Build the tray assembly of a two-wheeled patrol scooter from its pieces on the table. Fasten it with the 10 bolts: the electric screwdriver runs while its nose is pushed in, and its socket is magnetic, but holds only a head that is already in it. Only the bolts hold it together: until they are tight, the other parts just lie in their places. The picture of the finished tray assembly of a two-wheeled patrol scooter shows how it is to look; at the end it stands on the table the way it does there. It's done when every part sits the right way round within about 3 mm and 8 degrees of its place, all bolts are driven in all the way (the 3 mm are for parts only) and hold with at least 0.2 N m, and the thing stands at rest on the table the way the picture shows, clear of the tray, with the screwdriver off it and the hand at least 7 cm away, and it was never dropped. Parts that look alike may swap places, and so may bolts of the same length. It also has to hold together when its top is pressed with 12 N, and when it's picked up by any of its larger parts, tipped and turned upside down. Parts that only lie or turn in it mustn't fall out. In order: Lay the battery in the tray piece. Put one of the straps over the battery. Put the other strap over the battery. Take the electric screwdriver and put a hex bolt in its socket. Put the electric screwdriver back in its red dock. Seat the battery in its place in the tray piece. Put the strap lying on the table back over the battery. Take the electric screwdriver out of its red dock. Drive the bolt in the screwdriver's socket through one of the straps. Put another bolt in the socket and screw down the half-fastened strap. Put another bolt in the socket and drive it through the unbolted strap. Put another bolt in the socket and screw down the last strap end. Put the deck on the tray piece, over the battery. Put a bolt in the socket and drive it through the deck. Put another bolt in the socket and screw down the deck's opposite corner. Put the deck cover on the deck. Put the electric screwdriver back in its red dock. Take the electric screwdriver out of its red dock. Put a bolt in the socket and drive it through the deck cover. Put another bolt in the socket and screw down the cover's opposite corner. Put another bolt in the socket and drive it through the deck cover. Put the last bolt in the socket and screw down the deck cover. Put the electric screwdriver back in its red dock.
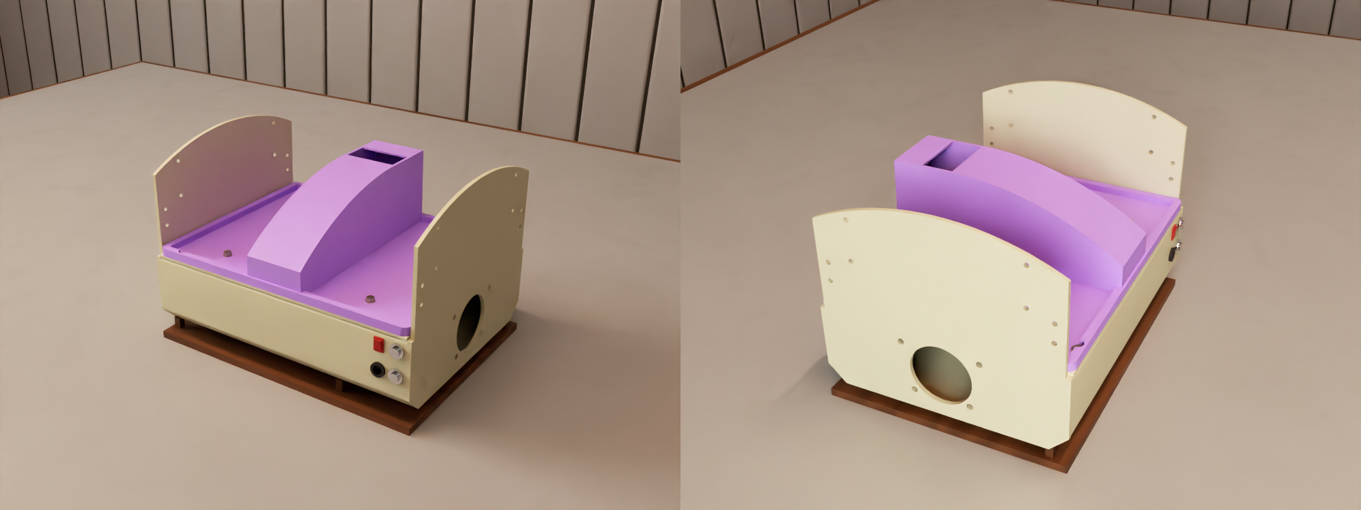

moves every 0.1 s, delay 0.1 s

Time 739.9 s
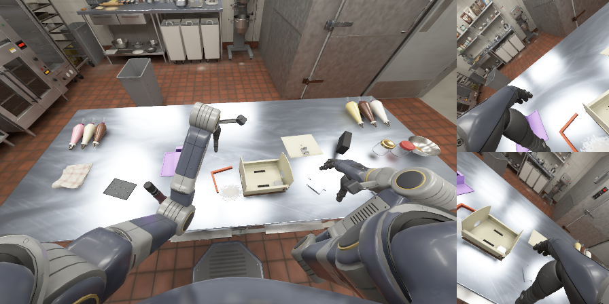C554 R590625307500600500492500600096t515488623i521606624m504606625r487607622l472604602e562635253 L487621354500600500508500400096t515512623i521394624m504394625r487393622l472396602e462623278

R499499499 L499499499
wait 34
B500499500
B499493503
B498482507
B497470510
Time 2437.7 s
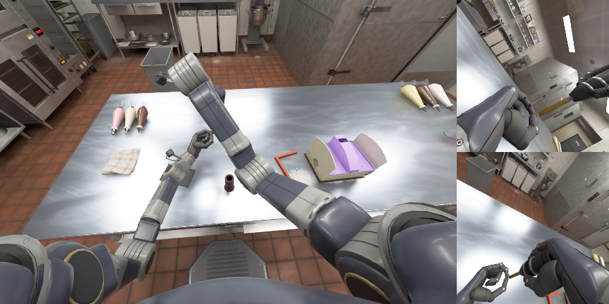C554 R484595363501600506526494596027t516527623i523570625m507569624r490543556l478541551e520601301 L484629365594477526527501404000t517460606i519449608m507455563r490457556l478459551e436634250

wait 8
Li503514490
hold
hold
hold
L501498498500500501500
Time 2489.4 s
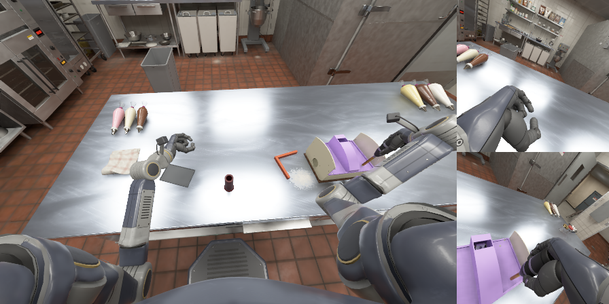C554 R652620339501600507571495571027t516527624i524569625m506569625r490543556l478542551e583618285 L463630355576549543549500413004t517467607i518440608m506457574r490459566l478461559e436635237

hold
hold
hold
Rm500486494
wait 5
R499498499
R500500500
R501503500501501500500
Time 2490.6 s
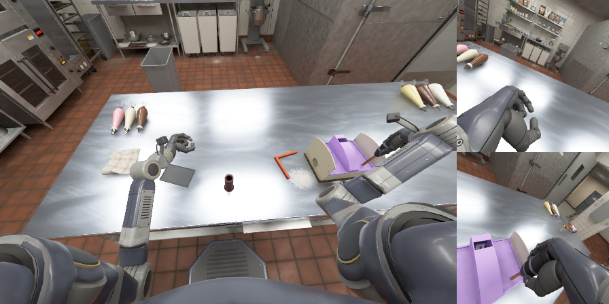C554 R652620339501600507571495571027t516527624i524569625m506569625r490543556l478542551e583618285 L463630355576549543549500413004t517467607i518440608m506457574r490459566l478461559e436635237

R501506499
R500508499
R499510499
R499513499
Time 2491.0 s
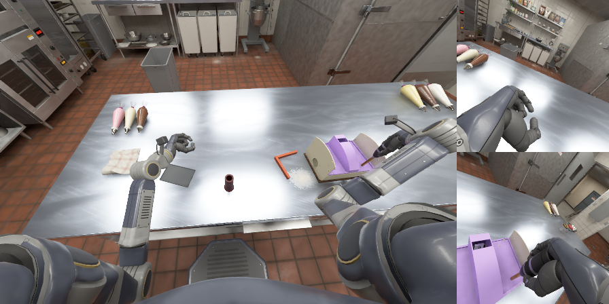C554 R653623340501600508571493570027t516527624i524569625m506569625r490543556l478542551e582619284 L463630355576549543549500413004t517467607i518440608m506457574r490459566l478461559e437635237

R499512499
R498512499
Ri498485495
R500511500t504533488
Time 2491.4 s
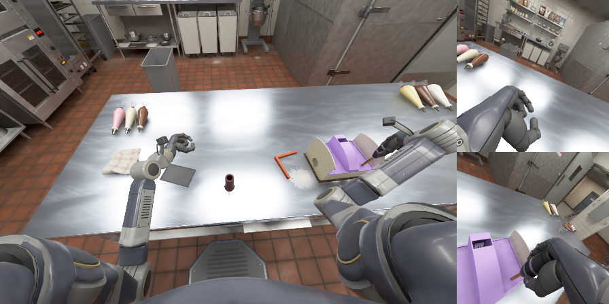C554 R653623340502600508571492570027t514526624i524568625m506568624r490543556l478542551e582619284 L463630355576549543549500413004t517467607i518440608m506456574r490459566l478461559e437635238

Rm499486495
R500510499
hold
R500509499
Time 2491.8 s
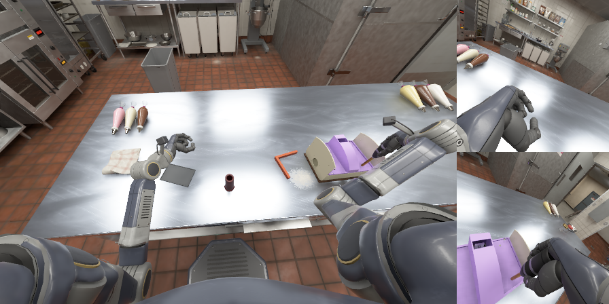C554 R653623340502600508571493570027t514526624i524568625m505568625r490543556l478542551e582619285 L463630355576549543549500413004t517467607i518440608m506456574r490459566l478461559e437635238

hold
hold
Rt514531488i497487496m500482493
Rt517531488
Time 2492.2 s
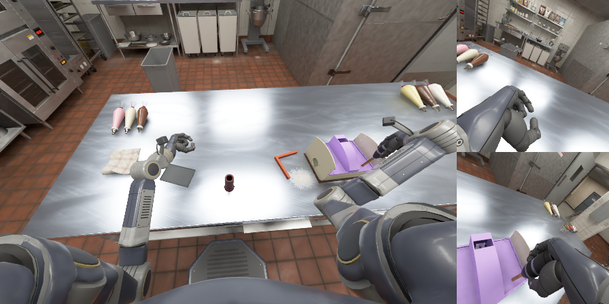C554 R653623340501600508571493570026t509527624i525567625m506570625r490543556l478542551e582619284 L463630355576549543549500413004t517467607i518440608m506457574r490459566l478461559e437635237

Rt512532488
R499506499i496485496m499484494
hold
Ri497484495
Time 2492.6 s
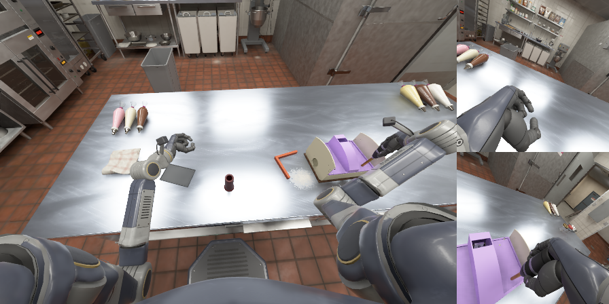C554 R653623340502600508571493570027t515526624i524569625m506569625r490543556l478542551e582619284 L463630355576549543549500413004t517467607i518440608m506457574r490459566l478461559e436635237

hold
hold
Rt505532488
hold
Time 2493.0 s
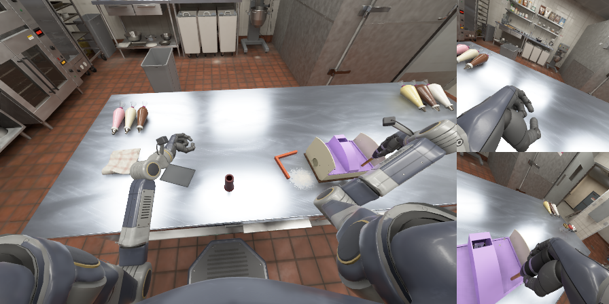C554 R653623340502600508571493570027t516526624i525568625m505568625r490543556l478542551e582619284 L463630355576549543549500413004t517467607i518440608m506456574r490459566l478461559e436635237

hold
hold
hold
hold
Rt504532488
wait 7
R499505499
R499502499
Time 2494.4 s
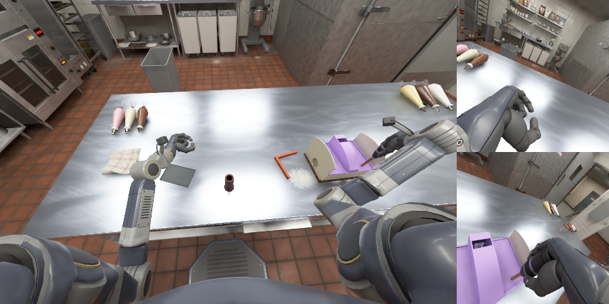C554 R653623340502600508571493570027t515526624i525568625m505568625r490543556l478542551e582619284 L463630355576549543549500413004t517467607i518440608m506457574r490459566l478461559e436635237

R499498499
R499493500
R499489505500496500500
R497483514500489500500
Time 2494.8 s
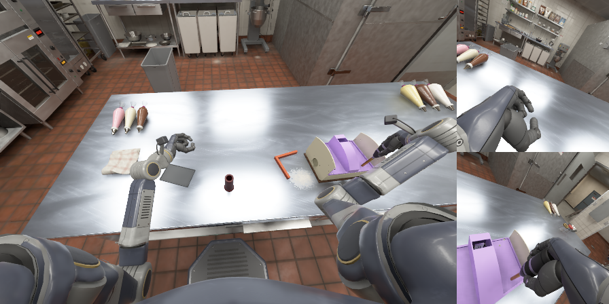C554 R652622340501600507571495571027t515526624i525568625m505568625r490543556l478542551e583618285 L463630355576550543549500413004t517467607i518440608m506456574r490459566l478461559e436635237

R494482523500483500500
R494486529501480499500t503532488
R495488531501479500500
R496489531501478500500
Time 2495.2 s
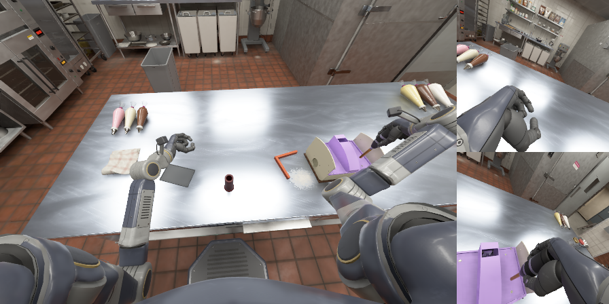C554 R651616351499600507549494587027t516526624i525568625m505568625r490543556l478542551e589609291 L463630355576549543549500413004t517467607i518440608m506457574r490459566l478461559e436635237

R496491531501478500500
R495494530501479499500
R496499526501482499500
R497508517501487500500
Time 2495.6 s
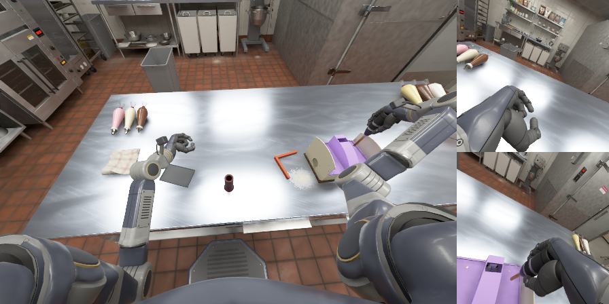C554 R649614365497600506519494598027t515526624i525568625m505568625r490543556l478542551e595598295 L463630355576549543549500413004t517467607i518440608m506457574r490459566l478461559e436635237

R498512509501493500500
R499513503
R500509500
hold
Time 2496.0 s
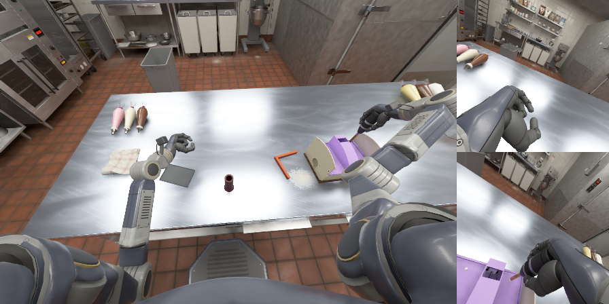C554 R648620369496600506509494599027t515526624i525568625m505568625r490543556l478542551e595598295 L463630355576550543549500413004t517467607i518440608m506457574r490459566l478461559e436635237

R499498499
Rt502531488
hold
hold
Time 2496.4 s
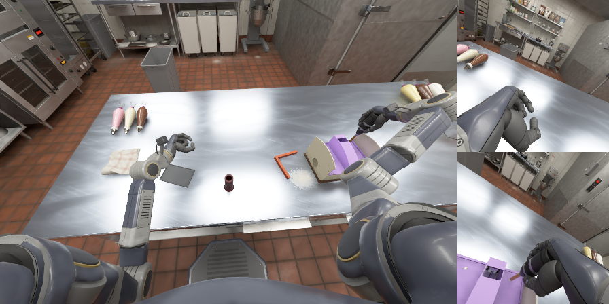C554 R649620369496600507510494599027t515526624i525568625m505568625r490543556l478542551e595598295 L463630355576549543549500413004t517467607i518440608m506457574r490459566l478461559e436635237

hold
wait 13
R499499498
R499502498m500485493
R499504498
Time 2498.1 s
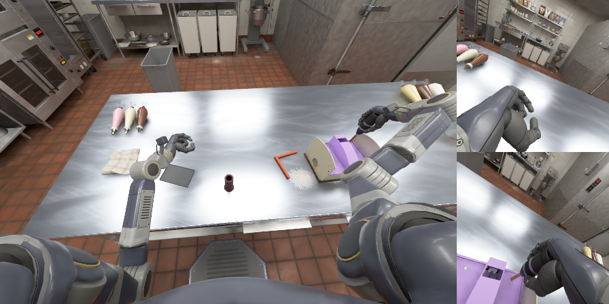C554 R649621369496600507510494599027t515526624i525568625m505569625r490543556l478542551e595598295 L463630355576549543549500413004t517467607i518440608m506457574r490459566l478461559e436635237

R499505498
R499507498
R499510499
R499511499
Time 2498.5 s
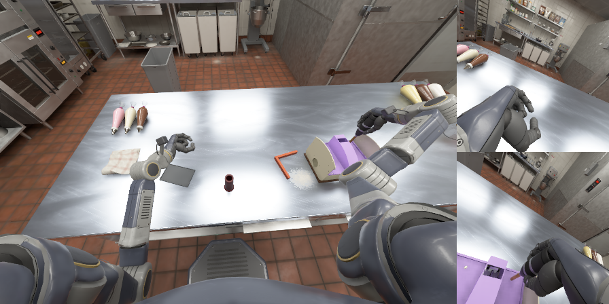C554 R649622370497600507510493599027t515526624i525568625m505568625r490543556l478542551e595599295 L463630355576549543549500413004t517467607i518440608m506457574r490459566l478461559e437635237

R499511499m500485494
Rt504532488
Rm500486494
hold
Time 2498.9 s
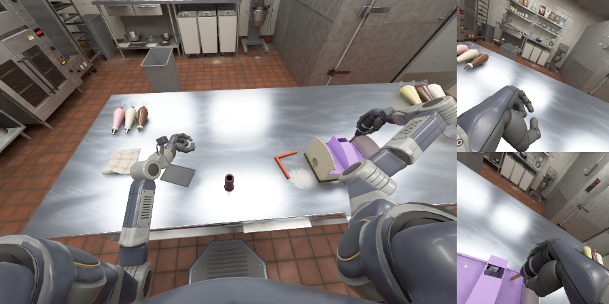C554 R649623370497600507510493599027t512526624i525567625m505569625r490543556l478542551e595599295 L463630355576549543549500413004t517467607i518440608m506457574r490459566l478461559e437635238

Rt510531489
R500508497t516531489i496487496m500482493
R500509498m500483493
Ri496485495
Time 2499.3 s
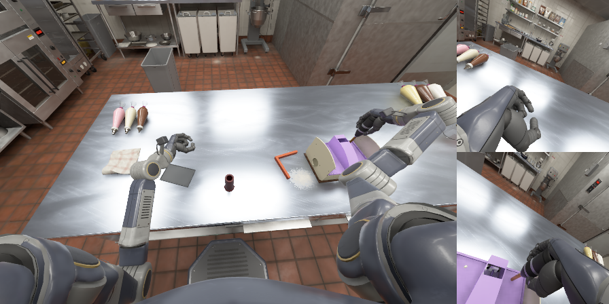C554 R649623370497600508509493599027t512526624i525567625m506569625r490543556l478542551e595600295 L463630355576549543549500413004t517467607i518440608m506456574r490459566l478461559e437635237

Rm499485494
Rt506532488
hold
hold
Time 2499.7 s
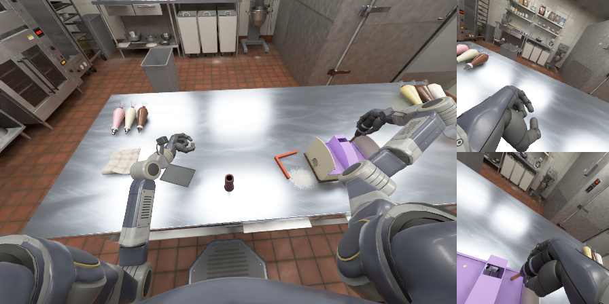C554 R649623370497600508510493599027t515526624i524568625m505568624r490543556l478542551e595599295 L463630355576549543549500413004t517467607i518440608m506457574r490459566l478461559e437635237

hold
hold
Rt505532488
hold
hold
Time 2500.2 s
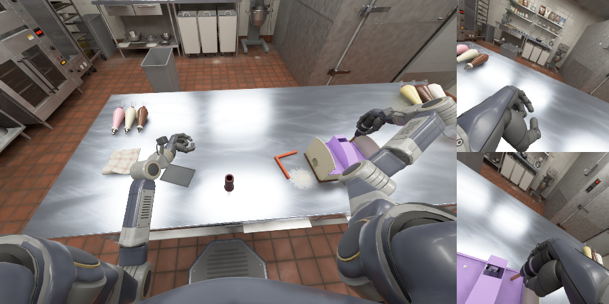C554 R649623370497600508510493599027t515526624i524568625m505568624r490543556l478542551e595599295 L463630355576549543549500413004t517467607i518440608m506457574r490459566l478461559e437635237

hold
hold
Rt504532488
hold
hold
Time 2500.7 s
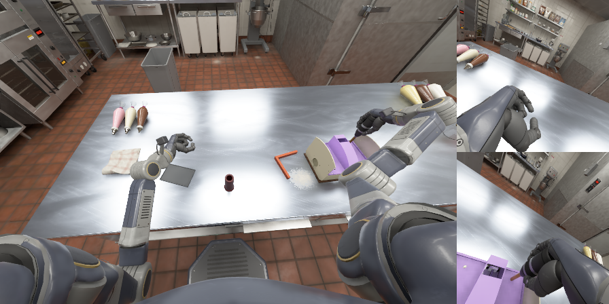C554 R649623370497600508510493599027t515526624i524568625m505568624r490543556l478542551e595599295 L463630355576549543549500413004t517467607i518440608m506457574r490459566l478461559e437635237

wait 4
Ri498484495
hold
hold
hold
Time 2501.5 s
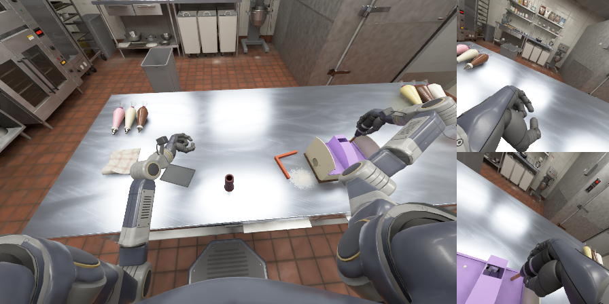C554 R649623370497600508510493599027t515526624i524568625m505568624r490543556l478542551e595599295 L463630355576549543549500413004t517467607i518440608m506457574r490459566l478461559e437635237

Rt504532488
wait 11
Rt504532488
hold
hold
hold
hold
hold
hold
hold
hold
hold
R499507498
R499504498
R498498498
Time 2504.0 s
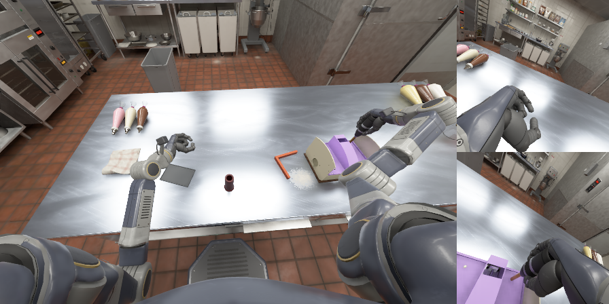C554 R649623370497600507510493599027t514526624i524568625m505568624r490543556l478542551e595599295 L463630355576549543549500413004t517467607i518440608m506457574r490459566l478461559e436635237

R498493498
R498491498
R498488498
R498488498
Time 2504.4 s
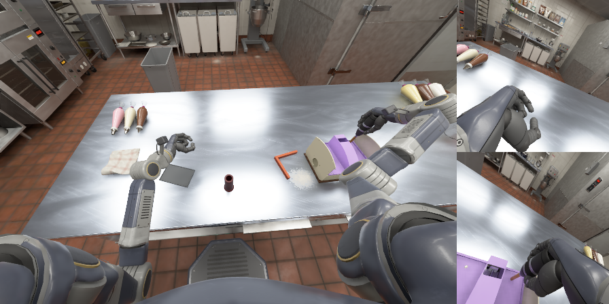C554 R648620369496600507510494599027t514526624i524568625m505568625r490543556l478542551e594598295 L463630355576550542549500413004t517467607i518440608m506456574r490459566l478461559e436635236

hold
hold
hold
hold
